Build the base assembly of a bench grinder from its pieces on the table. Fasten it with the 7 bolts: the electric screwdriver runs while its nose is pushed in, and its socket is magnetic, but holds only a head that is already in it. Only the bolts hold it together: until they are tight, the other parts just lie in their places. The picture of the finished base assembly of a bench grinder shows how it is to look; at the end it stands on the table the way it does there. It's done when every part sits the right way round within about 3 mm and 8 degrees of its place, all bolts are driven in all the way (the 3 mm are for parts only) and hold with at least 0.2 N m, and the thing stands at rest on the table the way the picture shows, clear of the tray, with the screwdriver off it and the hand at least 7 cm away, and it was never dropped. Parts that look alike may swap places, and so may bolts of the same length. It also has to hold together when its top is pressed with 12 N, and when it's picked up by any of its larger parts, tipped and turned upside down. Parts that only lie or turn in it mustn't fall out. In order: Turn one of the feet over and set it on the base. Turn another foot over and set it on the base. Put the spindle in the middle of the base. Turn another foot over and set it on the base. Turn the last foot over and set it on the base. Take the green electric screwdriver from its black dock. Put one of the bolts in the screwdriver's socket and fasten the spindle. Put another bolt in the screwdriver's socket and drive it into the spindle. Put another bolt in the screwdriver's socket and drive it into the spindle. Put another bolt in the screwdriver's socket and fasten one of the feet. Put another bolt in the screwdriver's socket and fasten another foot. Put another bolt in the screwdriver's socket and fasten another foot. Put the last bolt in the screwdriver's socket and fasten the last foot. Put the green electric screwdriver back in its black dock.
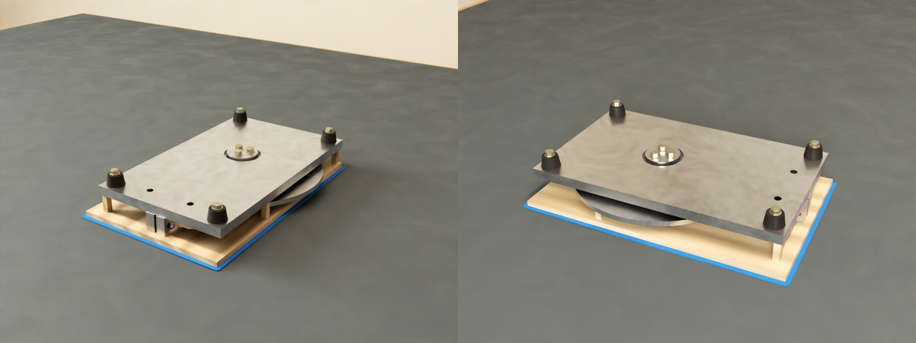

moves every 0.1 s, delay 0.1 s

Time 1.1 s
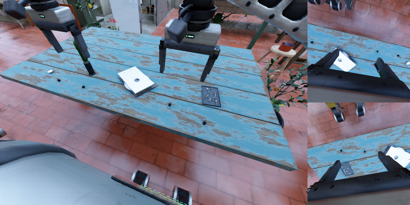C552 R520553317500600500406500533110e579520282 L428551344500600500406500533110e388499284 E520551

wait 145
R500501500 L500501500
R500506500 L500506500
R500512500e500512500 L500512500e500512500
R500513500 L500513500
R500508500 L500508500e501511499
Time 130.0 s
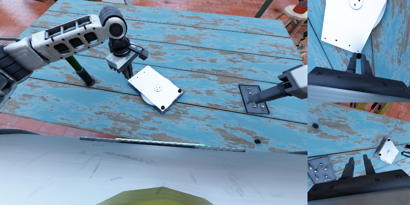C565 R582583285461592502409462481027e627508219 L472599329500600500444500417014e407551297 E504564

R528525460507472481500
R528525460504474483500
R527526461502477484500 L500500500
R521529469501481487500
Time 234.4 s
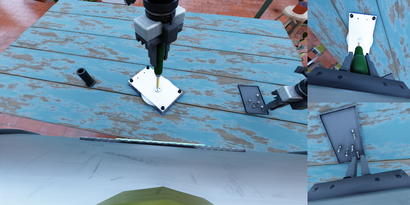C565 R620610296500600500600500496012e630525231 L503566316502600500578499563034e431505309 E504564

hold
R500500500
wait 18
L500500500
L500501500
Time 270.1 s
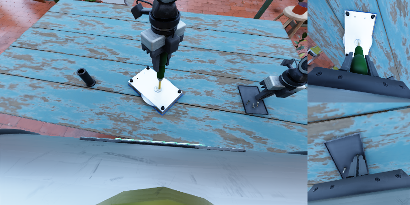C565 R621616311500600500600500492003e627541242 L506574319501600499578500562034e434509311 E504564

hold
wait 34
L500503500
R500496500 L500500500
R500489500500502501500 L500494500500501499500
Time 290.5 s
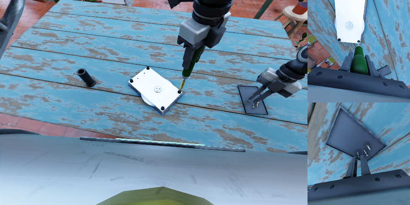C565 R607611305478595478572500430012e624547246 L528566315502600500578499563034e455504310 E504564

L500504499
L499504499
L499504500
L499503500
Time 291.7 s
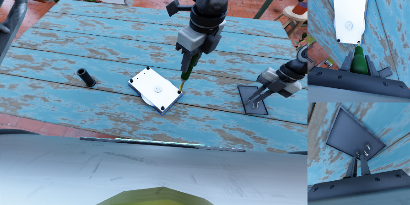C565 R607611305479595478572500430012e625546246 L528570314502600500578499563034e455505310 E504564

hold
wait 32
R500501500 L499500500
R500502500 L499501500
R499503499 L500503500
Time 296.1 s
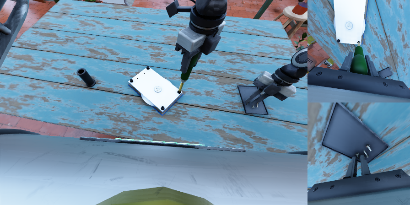C565 R606614304479595478572500430012e625547246 L528571314502600500578499563034e455506310 E504564

R499504499 L501504500
R499503500
R500503500
R500502500 L500504500
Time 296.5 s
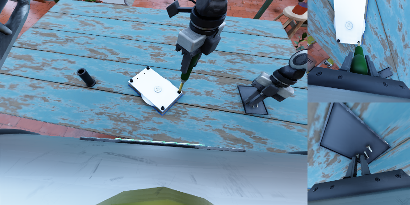C565 R606616304479595478572500430012e624547246 L528571314501600500578499563034e456506310 E504564

hold
R500501500500499500488
L500504500
hold
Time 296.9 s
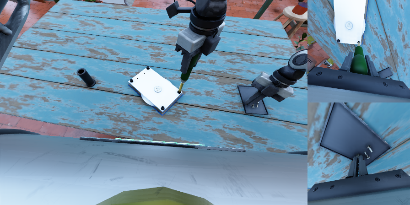C565 R606616304479595478572500431003e625547246 L528571315501600500578499563034e456506310 E504564

L500504500
hold
L500504500
hold
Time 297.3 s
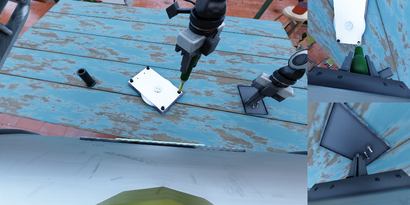C565 R606616304479595478572500431003e624547246 L528572314502600500578499563034e456506310 E504564

hold
L501504500
hold
hold
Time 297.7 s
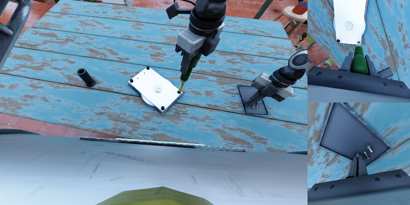C565 R606616304479595478572500431003e625547246 L528572315501600500578499563034e456506310 E504564

L500504500
hold
L500504500
hold
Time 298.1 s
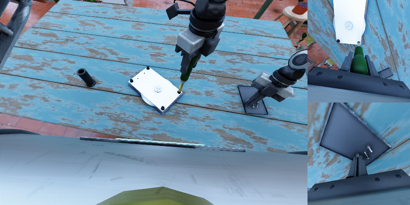C565 R606616304479595478572500431003e625547246 L528572315501600500578499563034e456506310 E504564

L500504500
hold
L500505500
hold
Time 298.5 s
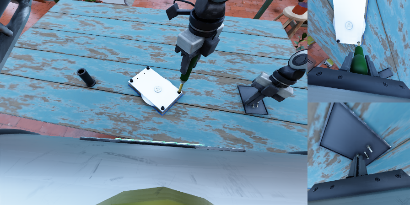C565 R606616304479595478572500431003e624547246 L528572315501600500578499563034e456507310 E504564

hold
hold
hold
hold
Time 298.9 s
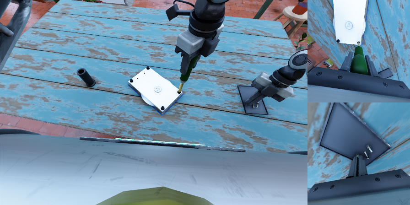C565 R606616304479595478572500431003e624547246 L528573315501600500578499563034e456507310 E504564

hold
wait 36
L500501500
L500498500
L500488500499503499500
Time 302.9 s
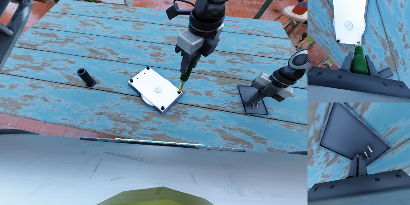C565 R606616304479595478572500431003e624547246 L528572314502600500578499563034e455506310 E504564

L498475502499507497500
L491461506499513494500
L481458511499519491500
L474459516500523489500e456493499
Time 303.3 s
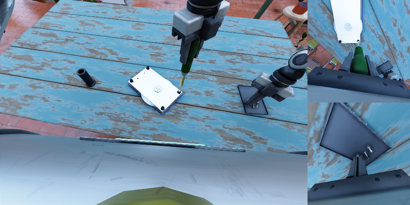C565 R606616304479595478572500431003e624547246 L525560316508600498586494551034e451504310 E504564

Re499504499 L471461517501525487500
L469466518501525487500
L466473521502524488500
L467482521503520490500
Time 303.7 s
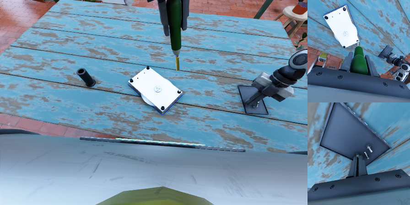C565 R606616304479595478572500431003e624548246 L509543325527596493596474512034e427505308 E504564

L470490518503515492500e471508494
L478495513502509495500
L488497508501505497500
L495499503
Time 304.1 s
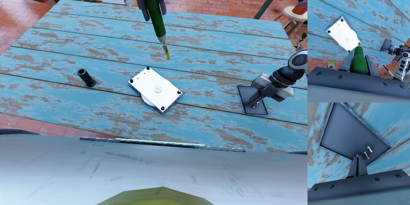C565 R606616304479595478572500431003e624548246 L500541331534594491594466496034e418508306 E504564

hold
hold
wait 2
R501498500
R502490502
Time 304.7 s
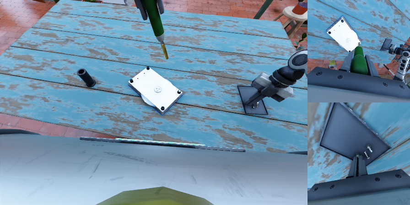C565 R606616303479595478572500431003e624548246 L499541331534594491594466496034e418508306 E504564

R505480505
R507470508
R508467509
R507472507
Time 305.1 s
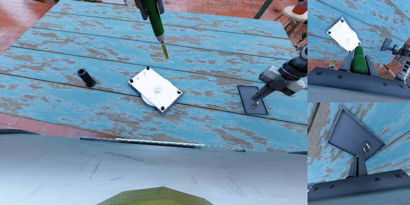C565 R609605307479595478572500431003e625545247 L499541331534594491594466496034e418508306 E504564

R504482503 L500499500
R502491501
hold
hold
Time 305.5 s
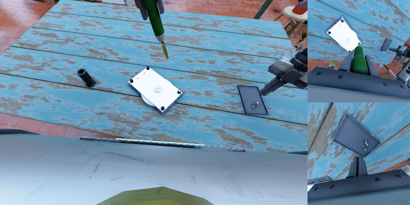C565 R610600307479595478572500431003e625544248 L499541331534594491594466496034e418508306 E504564

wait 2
R499501500500501500500
R499501501500502500500
R498500502500503500500
R497500502501504499500
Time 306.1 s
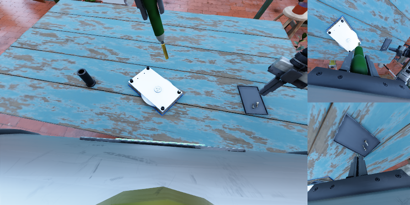C565 R610600308478595478571500430003e625544248 L499541331534594491594466496034e418508306 E504564

R496501503501506499500
R495501504501508499500
R494501505501509499500
R493501505502510498500
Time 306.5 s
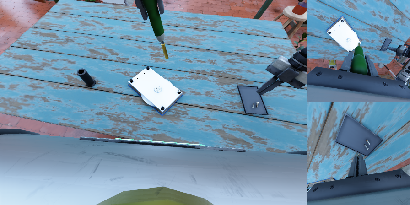C565 R608600309478596481565500424003e625544247 L499541331534594491594466496034e418508306 E504564

R492502506502512498500
R492502507502513497500
R490501507501514497500e501498500
R490501507501516497500
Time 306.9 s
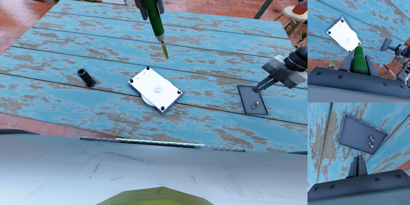C565 R605601312478597488550500414003e625545247 L499541331534594491594466496034e418508306 E504564

R489501508502517497500
R488502508502517496500
R488501509501518496500e499500504
R488501509501519496500 L500499500
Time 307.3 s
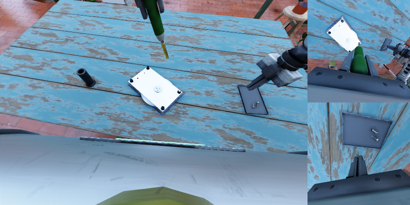C565 R600601315481598495527500404003e625544247 L499540331534594491594466496034e418508306 E504564

R488500508501520495500
R486501507500520495500
R485500508500521495500e496503511
R485500508499522494500
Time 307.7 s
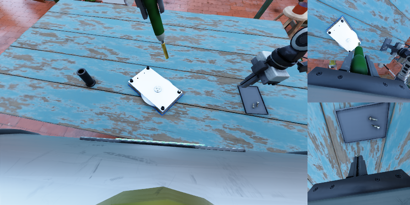C565 R594601319488599500498500400003e624546250 L499540331534594491594466496034e418508306 E504564

R485499508499523494500e493504516
R484500507498525494500
R483499507497526494500e490504521
R482499507497526494500
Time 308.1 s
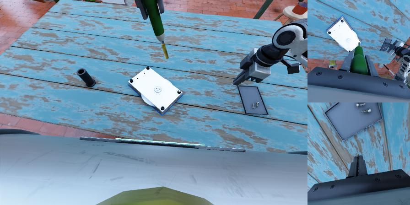C565 R587602322497600501464500407003e621548257 L499540331534594491594466496034e418508306 E504564

R481498507496528494500e487503526
R479498506495529494500
R479496506494531494500e483500528
R477496505493532495500
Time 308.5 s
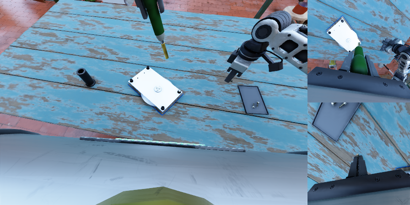C565 R579600325505600494429500429003e615549268 L499540331534594491594466496034e418508306 E504564

R475495504492533496500e480498526
R473496503491534497500e480497525
R473494503491535498500
R472494502491536499500e483499518
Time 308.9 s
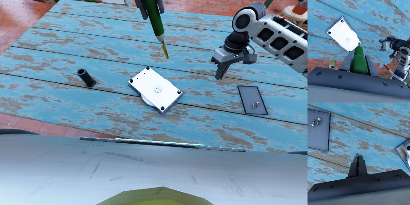C565 R568599327506598479404499472003e606549279 L499540331534594491594466496034e418508306 E504564

R471493502491536500500
R470492502491536501500e489497511
R470492502491536503500
R470492502492535504500e497499503
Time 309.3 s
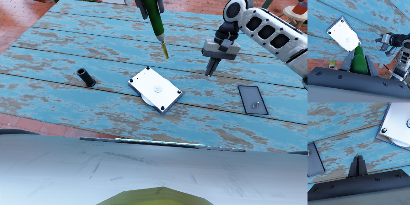C565 R555596328491594466403500525003e600548286 L499540331534594491594466496034e418508306 E504564

R470493501493534505500
R472491501494533505500e504500496
R472491500494531506500
R473491501495530506500e509501492
